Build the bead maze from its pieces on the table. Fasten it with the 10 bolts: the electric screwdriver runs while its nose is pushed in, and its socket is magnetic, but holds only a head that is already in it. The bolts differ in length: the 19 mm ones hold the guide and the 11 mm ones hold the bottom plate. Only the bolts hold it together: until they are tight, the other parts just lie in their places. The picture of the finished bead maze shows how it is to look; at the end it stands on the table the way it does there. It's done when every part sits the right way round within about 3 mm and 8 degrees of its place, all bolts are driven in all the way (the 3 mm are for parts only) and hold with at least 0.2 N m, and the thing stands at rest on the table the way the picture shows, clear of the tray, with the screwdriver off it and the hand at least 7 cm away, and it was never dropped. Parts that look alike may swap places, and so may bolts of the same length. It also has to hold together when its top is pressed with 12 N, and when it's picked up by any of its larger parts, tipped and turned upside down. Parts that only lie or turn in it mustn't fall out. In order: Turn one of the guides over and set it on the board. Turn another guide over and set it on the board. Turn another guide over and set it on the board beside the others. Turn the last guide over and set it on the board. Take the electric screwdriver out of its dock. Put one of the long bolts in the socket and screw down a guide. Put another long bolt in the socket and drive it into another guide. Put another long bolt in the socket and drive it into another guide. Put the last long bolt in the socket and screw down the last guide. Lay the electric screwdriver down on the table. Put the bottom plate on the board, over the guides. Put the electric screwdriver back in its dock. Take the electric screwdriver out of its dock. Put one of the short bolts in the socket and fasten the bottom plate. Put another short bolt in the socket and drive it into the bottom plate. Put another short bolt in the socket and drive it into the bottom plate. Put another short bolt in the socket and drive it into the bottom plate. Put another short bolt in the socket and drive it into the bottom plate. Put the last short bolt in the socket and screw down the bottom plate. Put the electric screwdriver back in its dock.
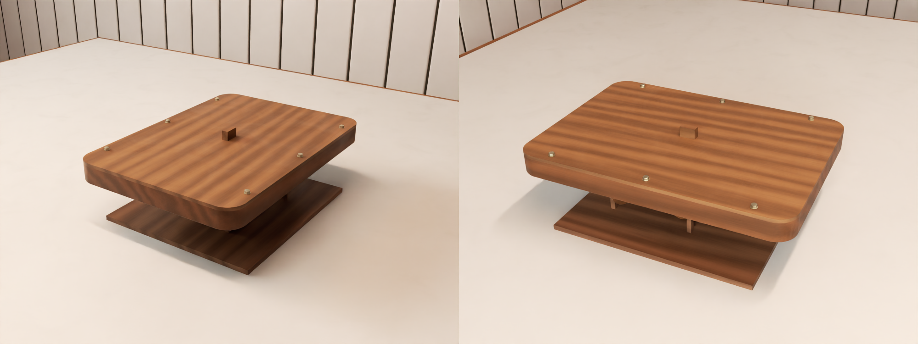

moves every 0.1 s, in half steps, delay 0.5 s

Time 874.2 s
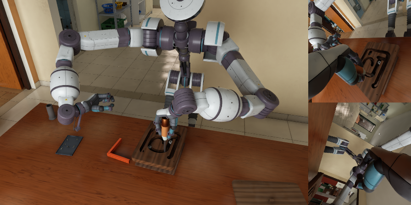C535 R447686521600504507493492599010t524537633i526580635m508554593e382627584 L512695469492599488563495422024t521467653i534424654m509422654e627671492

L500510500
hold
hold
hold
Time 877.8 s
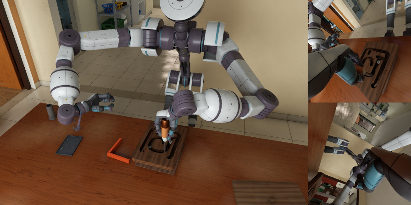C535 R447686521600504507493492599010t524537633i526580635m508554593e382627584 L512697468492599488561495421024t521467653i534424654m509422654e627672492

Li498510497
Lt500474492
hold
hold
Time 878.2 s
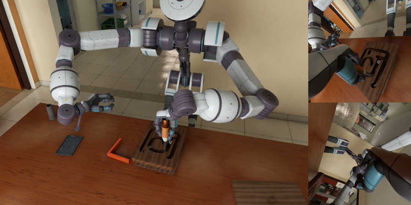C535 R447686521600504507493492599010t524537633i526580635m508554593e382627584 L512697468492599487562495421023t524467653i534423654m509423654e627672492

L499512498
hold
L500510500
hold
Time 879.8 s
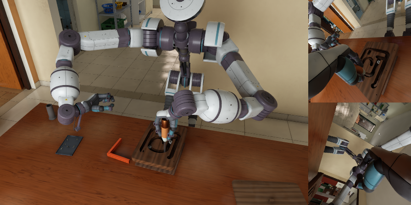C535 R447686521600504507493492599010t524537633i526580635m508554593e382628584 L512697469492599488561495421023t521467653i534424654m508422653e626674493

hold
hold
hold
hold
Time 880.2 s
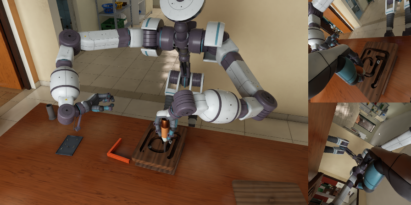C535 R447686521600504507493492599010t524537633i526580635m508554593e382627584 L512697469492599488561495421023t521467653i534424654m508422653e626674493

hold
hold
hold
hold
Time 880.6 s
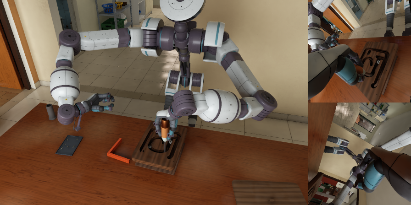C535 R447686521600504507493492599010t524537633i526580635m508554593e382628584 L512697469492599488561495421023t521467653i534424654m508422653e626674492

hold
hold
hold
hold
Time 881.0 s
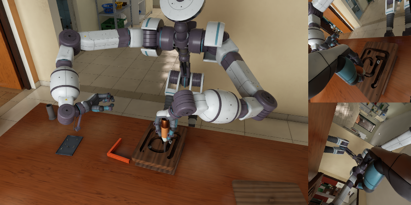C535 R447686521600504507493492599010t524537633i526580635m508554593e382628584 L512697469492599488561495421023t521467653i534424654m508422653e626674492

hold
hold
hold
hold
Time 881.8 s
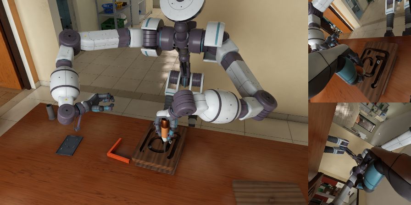C535 R447686521600504507493492599010t524537633i526580635m508554593e382628584 L512697469492599488561495421023t521467653i534424654m508422653e626674492

hold
hold
hold
hold
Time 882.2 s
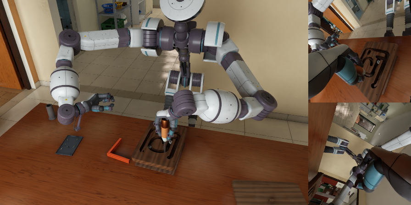C535 R447686521600504507493492599010t524537633i526580635m508554593e382628584 L512697469492599488561495421023t521467653i534424654m508422653e626674492

hold
hold
hold
hold
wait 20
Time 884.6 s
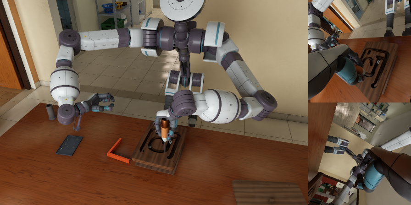C535 R447686521600504507493492599010t524537633i526580635m508554593e382628584 L512697469492599488561495421023t521467653i534424654m508422653e626674492

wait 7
Lm500514495
hold
hold
Li498510497
hold
hold
Lt501473492
hold
hold
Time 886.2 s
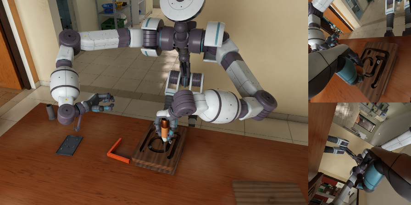C535 R447686521600504507493492599010t524537633i526580635m508554593e382628584 L512697469492599488561495421024t521467653i534424654m509422654e626674492

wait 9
L499506498
L499504498
L499502498
L500502500
L499502498504500498500
L499502498505500496500
L498504496506498493500
L499504498506498493500
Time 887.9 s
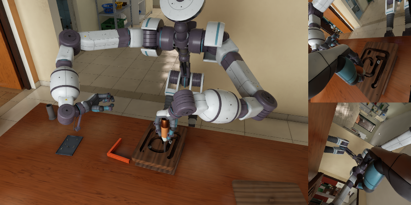C535 R447686521600504507493492599010t524537633i526580635m508554593e382628584 L512697469492599488560495421024t521467653i534424654m509422654e626674492

L499504498507500492500
L497502499507500492500
L497502499506500493500
L500504500506500493500
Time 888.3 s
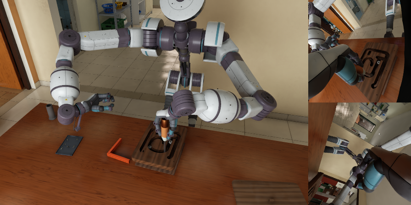C535 R447686521600504507493492599010t524537633i526580635m508554593e382628584 L512696468493599489560495420024t521467653i534424654m509422654e625674492

L500504500506500493500
L499504498507500492500
hold
L500504500503500496500
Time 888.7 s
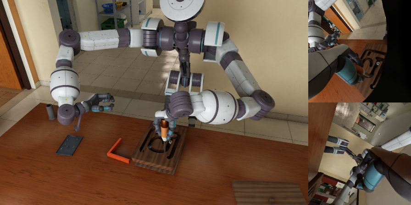C535 R447686521600504507493492599010t524537633i526580635m508554593e382627584 L512696468498600493561496421024t521467653i534424654m509422654e622673491

hold
hold
hold
hold
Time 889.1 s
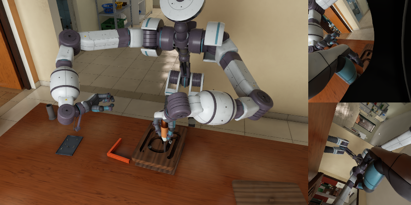C535 R447686521600504507493492599010t524537633i526580635m508554593e382627584 L512696468502600496560496420024t521467653i534424654m509422653e619672490

hold
hold
hold
hold
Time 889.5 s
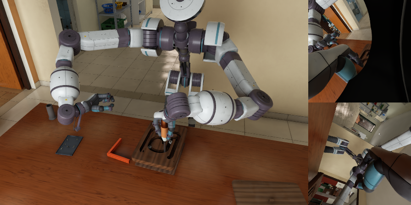C535 R447686521600504507493492599010t524537633i526580635m508554593e382627584 L512696468503600496560495420024t521467653i534424654m509422653e619671490

Lt502473492
hold
hold
hold
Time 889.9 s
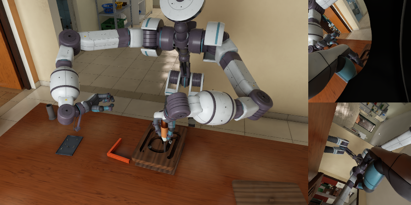C535 R447686521600504507493492599010t524537633i526580635m508554593e382628584 L512696468503600496560495420024t521467653i534424654m509422653e619671490

hold
hold
hold
hold
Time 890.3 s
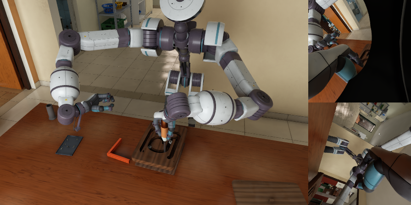C535 R447686521600504507493492599010t524537633i526580635m508554593e382628584 L512696468503600496560495420024t521467653i534424654m509422653e619671490

hold
hold
hold
hold
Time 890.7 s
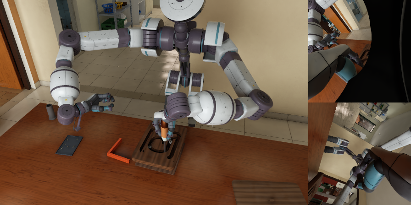C535 R447686521600504507493492599010t524537633i526580635m508554593e382628584 L512696468503600496560495420024t521467653i534424654m509422653e619671490

Li497511496
hold
hold
hold
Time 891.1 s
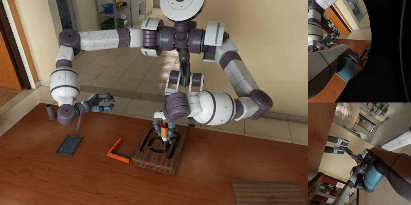C535 R447686521600504507493492599010t524537633i526580635m508554593e382628584 L512696468503600496560495420024t521467653i534424654m509422653e619671490

Lm500513495
hold
hold
hold
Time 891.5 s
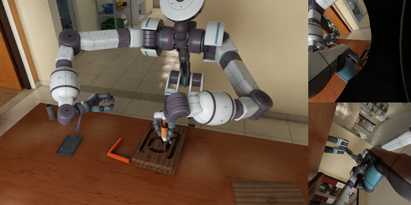C535 R447686521600504507493492599010t524537633i526580635m508554593e382628584 L512696468503600496560495420024t521467653i534424654m509422653e619671490

hold
hold
hold
hold
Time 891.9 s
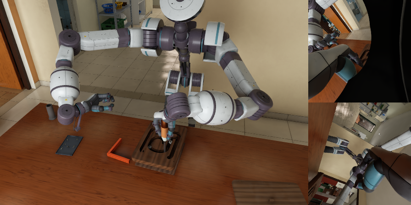C535 R447686521600504507493492599010t524537633i526580635m508554593e382628584 L512696468503600496560495420024t521467653i533424654m509422653e619671490

hold
hold
hold
hold
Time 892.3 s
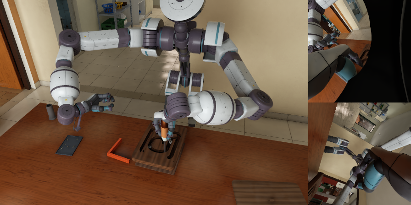C535 R447686521600504507493492599010t524537633i526580635m508554593e382628584 L512696468503600496560495420024t521467653i533424654m509422653e619671490

hold
hold
hold
hold
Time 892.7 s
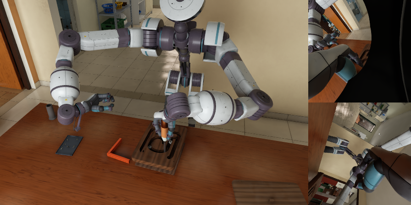C535 R447686521600504507493492599010t524537633i526580635m508554593e382628584 L512696468503600496560495420024t521467653i533424654m509422653e619671490

hold
hold
hold
Lm499513496
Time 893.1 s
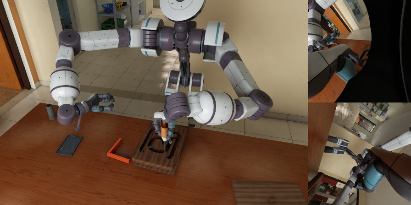C535 R447686521600504507493492599010t524537633i526580635m508554593e382628584 L512696468503600496560495420024t521467653i533424654m509422653e619671490

hold
hold
hold
Lt501473492
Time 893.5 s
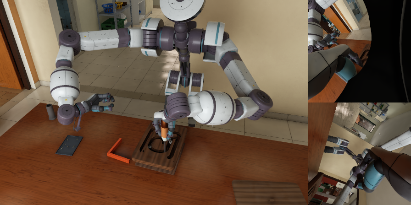C535 R447686521600504507493492599010t524537633i526580635m508554593e382628584 L512696468503600496560495420024t521467653i533424654m509422653e619671490

hold
hold
hold
hold
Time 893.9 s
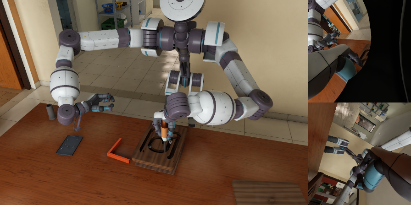C535 R447686521600504507493492599010t524537633i526580635m508554593e382628584 L512696468503600496560495420024t521467653i533424654m508422653e619671490

hold
hold
hold
hold
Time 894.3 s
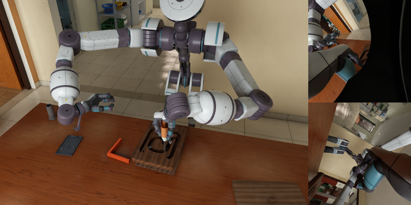C535 R447686521600504507493492599010t524537633i526580635m508554593e382628584 L512696468503600496560495420024t521467653i533424654m508422653e619671490

hold
hold
hold
hold
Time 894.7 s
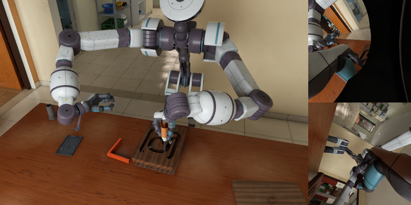C535 R447686521600504507493492599010t524537633i526580635m508554593e382628584 L512696468503600496560495420024t521467653i533424654m508422653e619671490

hold
hold
hold
hold
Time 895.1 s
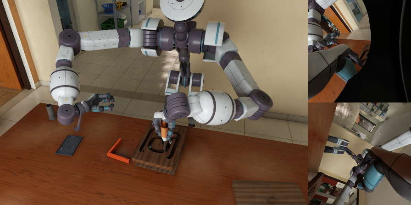C535 R447686521600504507493492599010t524537633i526580635m508554593e382628584 L512696468503600496560495420024t521467653i533424654m508422653e619671490

hold
hold
hold
hold
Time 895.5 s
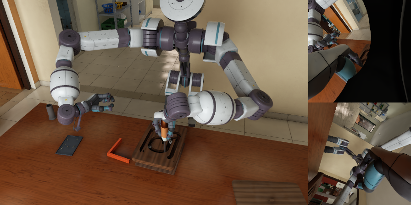C535 R447686521600504507493492599010t524537633i526580635m508554593e382628584 L512696468503600496560495420024t521467653i533424654m508422653e619671490

hold
hold
hold
hold
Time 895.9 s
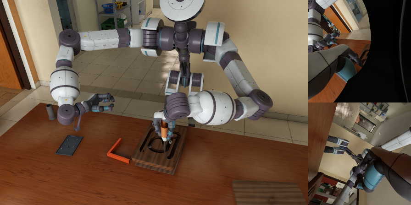C535 R447686521600504507493492599010t524537633i526580635m508554593e382628584 L512696468503600496560495420024t521467653i533424654m508422653e619671490

hold
hold
hold
hold
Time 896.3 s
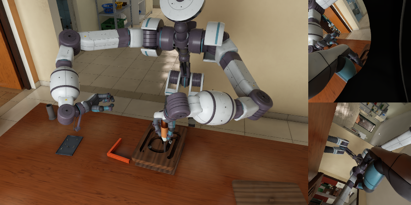C535 R447686521600504507493492599010t524537633i526580635m508554593e382628584 L512696468503600496560495420024t521467653i533424654m508422653e619671490

hold
hold
hold
hold
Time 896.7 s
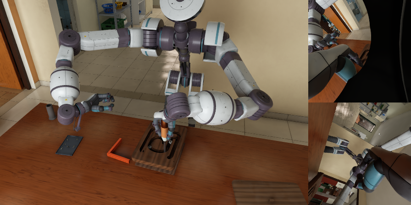C535 R447686521600504507493492599010t524537633i526580635m508554593e382628584 L512696468503600496560495420024t521467653i533424654m508422653e619671490

hold
Lt501473492
hold
hold
